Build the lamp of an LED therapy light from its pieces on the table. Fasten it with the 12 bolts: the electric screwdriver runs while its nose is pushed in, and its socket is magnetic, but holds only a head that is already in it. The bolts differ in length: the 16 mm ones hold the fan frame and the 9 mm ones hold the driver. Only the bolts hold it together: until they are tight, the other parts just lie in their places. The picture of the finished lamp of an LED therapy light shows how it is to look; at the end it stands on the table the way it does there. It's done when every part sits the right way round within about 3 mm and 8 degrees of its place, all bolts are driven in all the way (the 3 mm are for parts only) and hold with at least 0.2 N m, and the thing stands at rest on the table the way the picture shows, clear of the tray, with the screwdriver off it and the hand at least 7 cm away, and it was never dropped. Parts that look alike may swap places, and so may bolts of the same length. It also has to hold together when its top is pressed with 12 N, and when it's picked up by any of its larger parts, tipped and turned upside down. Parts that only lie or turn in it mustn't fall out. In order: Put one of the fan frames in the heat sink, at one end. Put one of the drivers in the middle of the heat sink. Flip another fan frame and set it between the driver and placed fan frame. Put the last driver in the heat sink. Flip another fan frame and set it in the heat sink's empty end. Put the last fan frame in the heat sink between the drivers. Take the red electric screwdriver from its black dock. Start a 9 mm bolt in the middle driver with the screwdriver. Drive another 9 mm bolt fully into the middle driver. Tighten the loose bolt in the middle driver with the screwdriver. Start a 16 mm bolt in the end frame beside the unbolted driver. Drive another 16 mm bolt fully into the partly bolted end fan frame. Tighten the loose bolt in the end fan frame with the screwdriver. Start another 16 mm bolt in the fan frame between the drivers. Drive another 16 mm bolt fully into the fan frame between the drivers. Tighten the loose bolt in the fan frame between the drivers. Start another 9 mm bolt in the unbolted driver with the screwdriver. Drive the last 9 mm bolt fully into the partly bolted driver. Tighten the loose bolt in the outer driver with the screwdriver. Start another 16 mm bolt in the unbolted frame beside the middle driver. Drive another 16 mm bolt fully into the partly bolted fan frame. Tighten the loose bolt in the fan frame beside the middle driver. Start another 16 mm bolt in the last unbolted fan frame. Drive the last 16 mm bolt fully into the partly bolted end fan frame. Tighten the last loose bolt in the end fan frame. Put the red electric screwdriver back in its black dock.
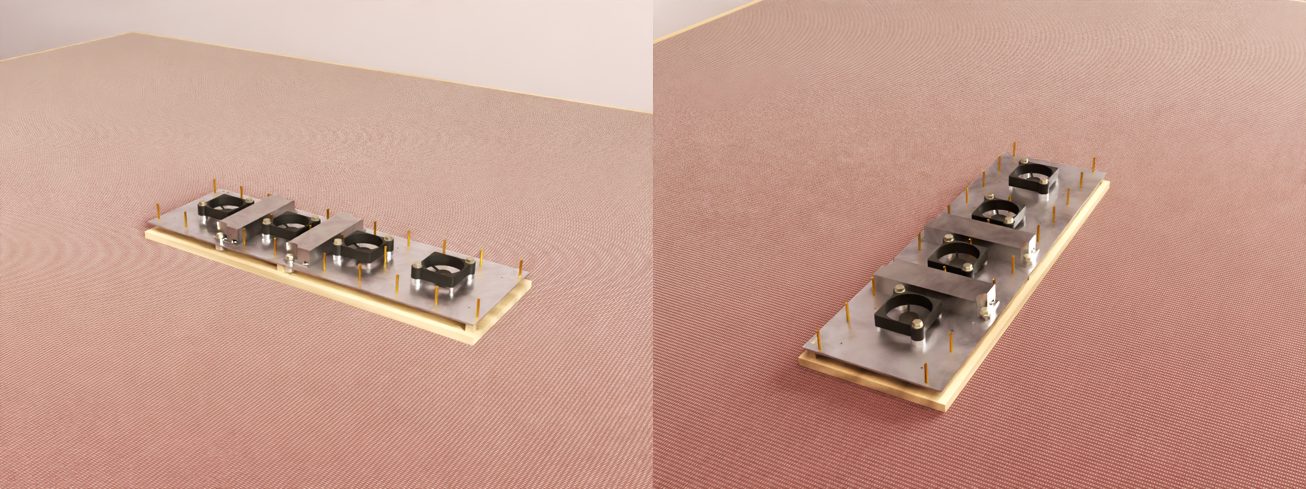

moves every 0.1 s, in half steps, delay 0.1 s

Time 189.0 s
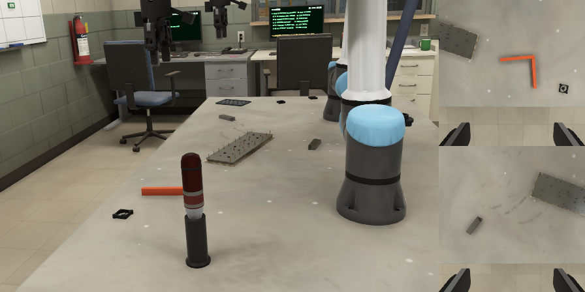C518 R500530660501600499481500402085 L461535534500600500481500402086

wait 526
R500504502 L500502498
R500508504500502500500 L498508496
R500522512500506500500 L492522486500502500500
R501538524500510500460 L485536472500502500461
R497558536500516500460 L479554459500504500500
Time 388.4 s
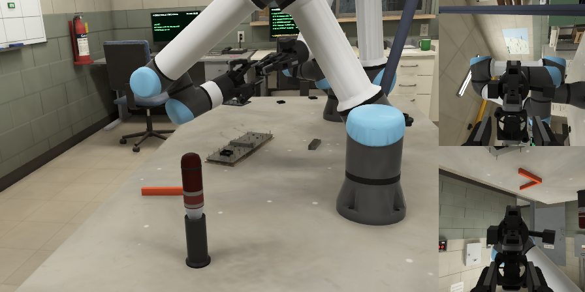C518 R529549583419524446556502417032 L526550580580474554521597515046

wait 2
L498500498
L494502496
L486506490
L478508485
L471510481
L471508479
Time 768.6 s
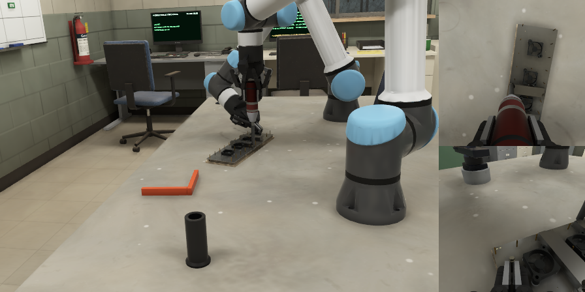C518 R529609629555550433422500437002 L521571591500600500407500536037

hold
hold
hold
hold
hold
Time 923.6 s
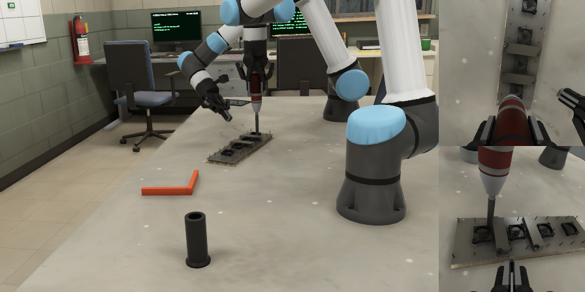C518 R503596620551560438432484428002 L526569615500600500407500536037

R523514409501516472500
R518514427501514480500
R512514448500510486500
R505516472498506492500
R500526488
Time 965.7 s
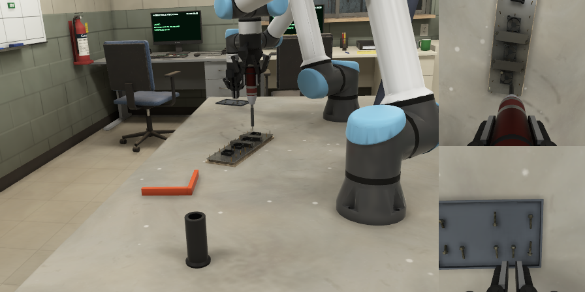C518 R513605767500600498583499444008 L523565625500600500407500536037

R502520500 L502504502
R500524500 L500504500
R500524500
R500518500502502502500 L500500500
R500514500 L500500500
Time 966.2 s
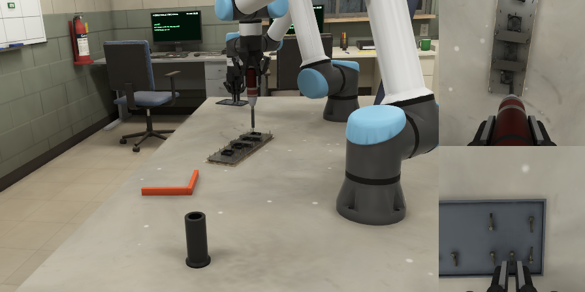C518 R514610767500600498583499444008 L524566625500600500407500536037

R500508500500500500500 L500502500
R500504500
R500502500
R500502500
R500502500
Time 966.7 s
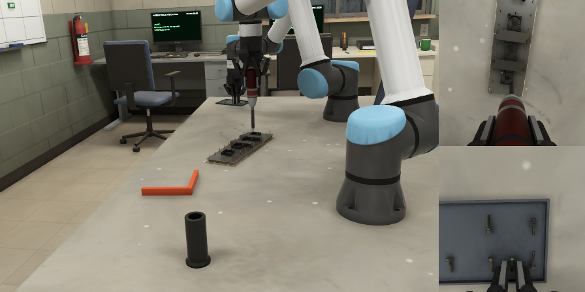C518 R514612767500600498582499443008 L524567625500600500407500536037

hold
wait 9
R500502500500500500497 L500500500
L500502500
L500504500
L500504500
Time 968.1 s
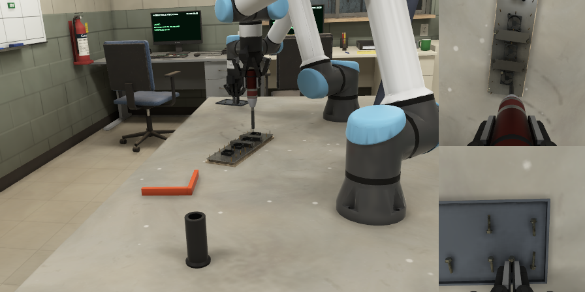C518 R514612767500600499582499443002 L524567625500600500407500536037

L500504500
L500504500
L500502500
L498500500
hold
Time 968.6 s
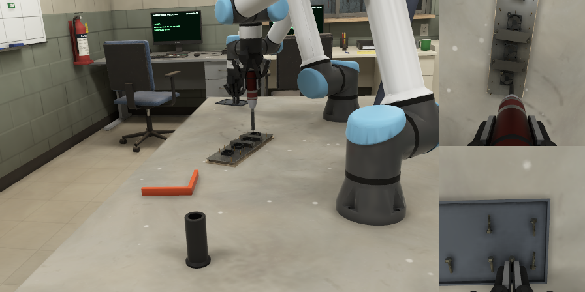C518 R514612767500600499582499443002 L524568625500600500407500536037

L498502496
L502502496
L504502498
L504502500
L504502502
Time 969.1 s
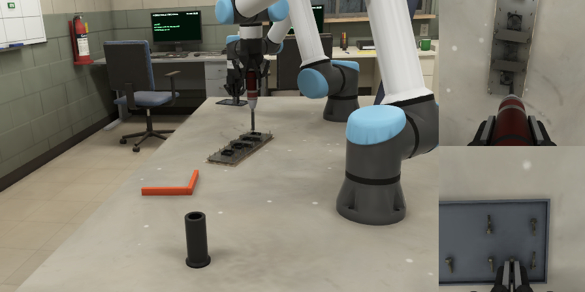C518 R514612767500600499582499443002 L524568625499600501407499536037

L502502504
L500502504
L498504502
L498506498
L500506498
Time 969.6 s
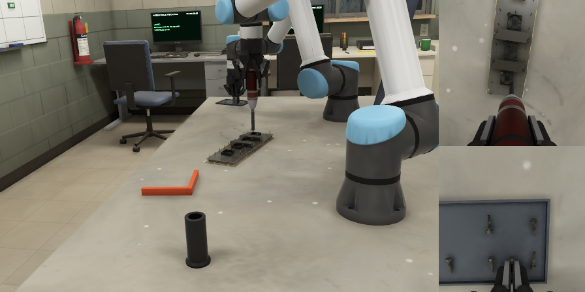C518 R514612767500600499582499443002 L524569625500600500407500536037

L500504498
hold
hold
hold
hold
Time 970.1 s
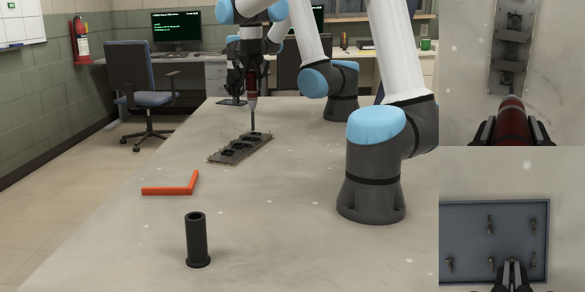C518 R514612767500600499582499443002 L524569625500600501407500536037

hold
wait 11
R500500500
R500496500 L500506500
R500490500 L500508500
R500474502 L500508498
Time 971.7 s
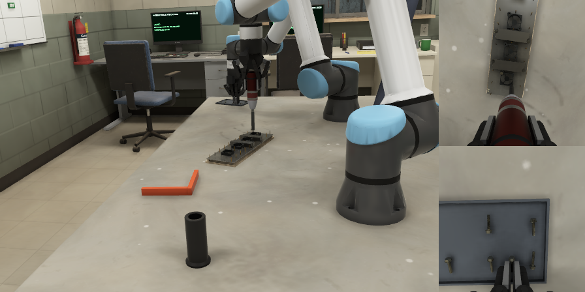C518 R514612767500600498582499443002 L524569625500600500407500536037

R500460500
R496458492500502500500 L500506500
R489464482498506498500
R477474461494512494500
R464480437492516490500 L500506500
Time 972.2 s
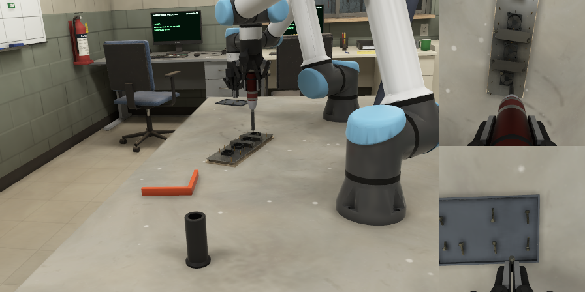C518 R512602764500600498580498440002 L524569625500600500407500536037

R456484419492522486500
R449484405492528484500
R451484399489528482500
R453484399489528482500 L500506498
R455484403491530482500 L502506498
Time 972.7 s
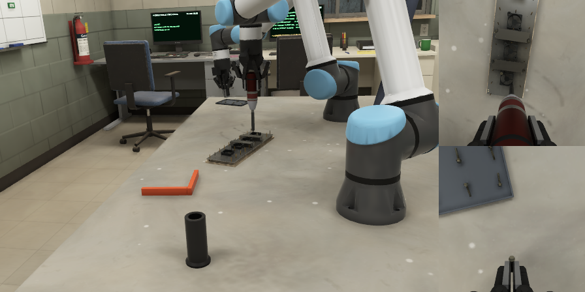C518 R500598740513599489563483425002 L524569625500600500407500536037

R457486405491530482500 L502506500
R463488403491528480500
R467492401491528480500 L500508500
R471492401493528480500
R475494403493528478500 L500506498
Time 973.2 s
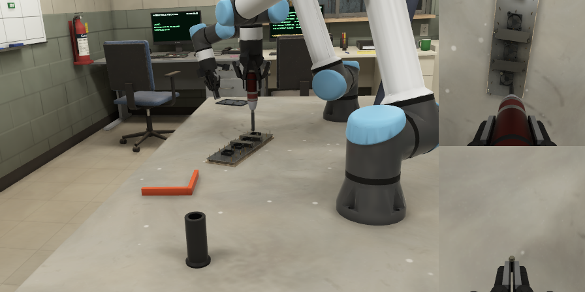C518 R490594713525594478537470412002 L524570625499600500407499536037

R481492401493528478500 L500506498
R487494398495526478500
R493494394495526476500
R497494396497526476500
R499496396497526476500
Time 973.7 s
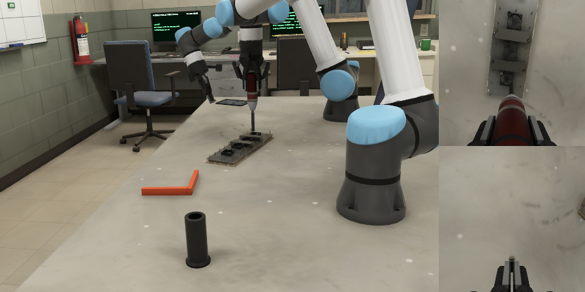C518 R486592686538587468506463407002 L524570625500600501407499536037

R501496394497526476500
R505500398499524476500
R509502398499524474500 L500506500
R513506396499524472500
R515508396501522474500
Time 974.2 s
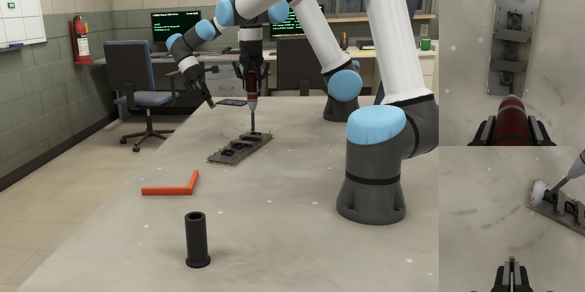C518 R488592657549577459477466409002 L524570625500600501407499536037

R517506395501522474500 L500506498
R523506397501522472500
R529508397503522470500
R533512399503520472500 L500506500
R539514399503520472500
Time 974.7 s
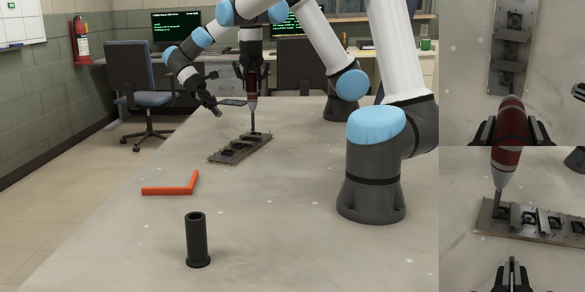C518 R493593631557566452454477414002 L524570625500600501407499536037

R543514401503518472500
R545514405503516472500
R544514415503516476500 L502506500
R534514435503512482500
R521518459502508488500
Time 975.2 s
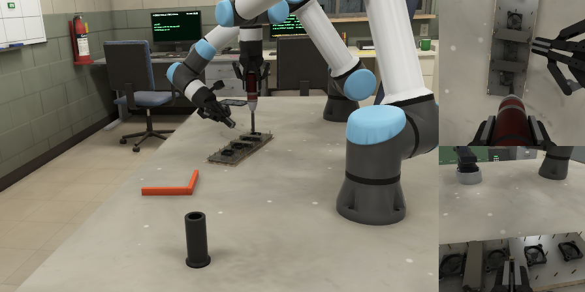C518 R506597603565552445437497423002 L524570625499600501407499536037

R509526482500504494500 L500506500
R504532496 L500508500
R500528500
R498520500 L500506498
R498512498
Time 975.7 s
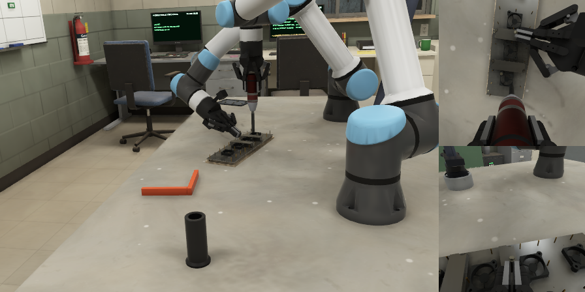C518 R508604600566549443435500424002 L524571625499600501407499536037

R498508498
R500506498 L500508500
R500504500
R500504500
L500506500
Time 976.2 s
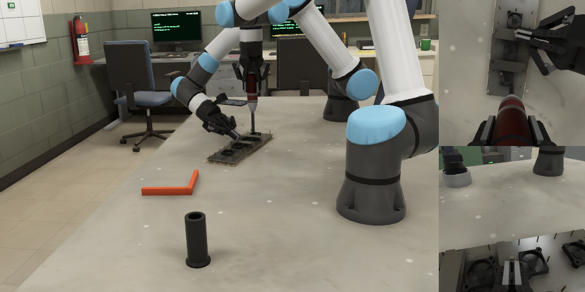C518 R508605599566549443435500424002 L524571625500600501407499536037

hold
hold
hold
hold
hold
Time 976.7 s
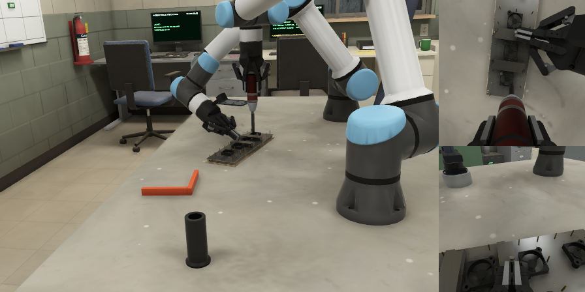C518 R508605599566549443435500424002 L524571625500600501407500536037

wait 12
L500504500
L500500498
L500490498
L500480498
L500476498
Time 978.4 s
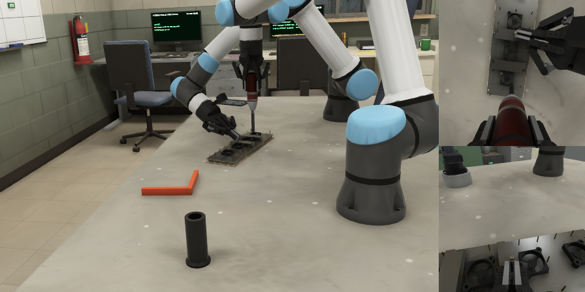C518 R508605599566549443435500424002 L524569625500600501407500536037

L500476498
L502486488
L507494472
L511496464
L511496462
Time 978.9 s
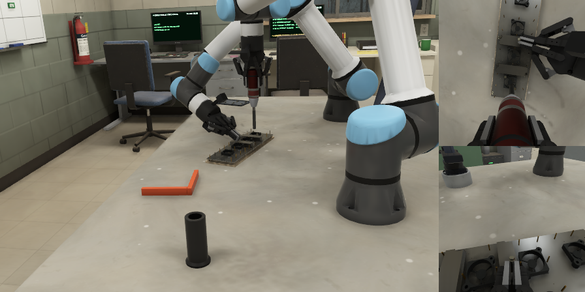C518 R508605599566549443435500424002 L525566620500600501407500536037

L507498470
L504500484
L502504494
L500506498
L500506500
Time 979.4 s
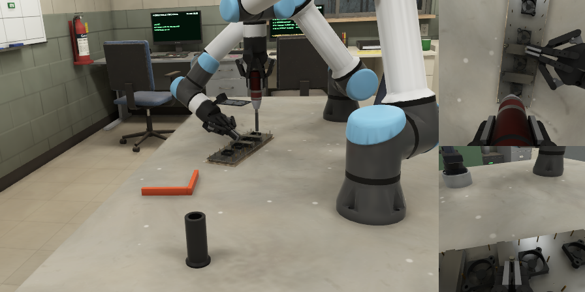C518 R508605599566549443435500424002 L526567615500600500407500536037

L500506500
hold
L500500500
L500504500
L500510500
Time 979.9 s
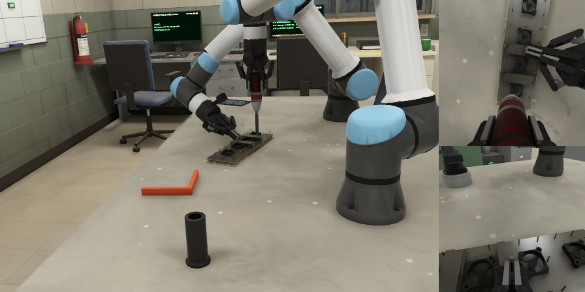C518 R508605599566549443435500424002 L526568615500600501407500536037

L500512500
L500512500
L500512498
hold
hold
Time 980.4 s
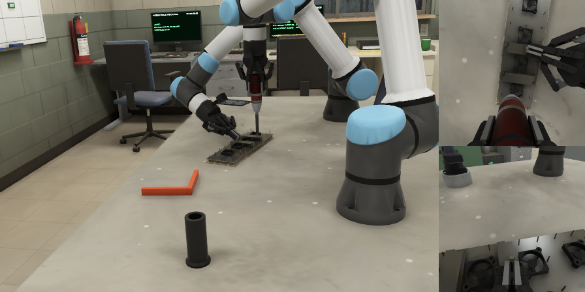C518 R508605599566549443435500424002 L526570615500600501407500536037

hold
L502506498
L502508498
L502508500
hold
